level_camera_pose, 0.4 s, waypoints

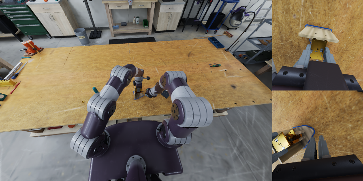R 109 775 447, -26 91 31, 90 35 -26, 12. L 21 730 487, 0 100 0, -8 0 100, 38. Base. Camera 846, 0 84 54, 100 0 0
R527694362474591531590535474012 L505682372500600500492500600038 B500500500

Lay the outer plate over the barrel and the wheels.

L505684372500600500492500600028
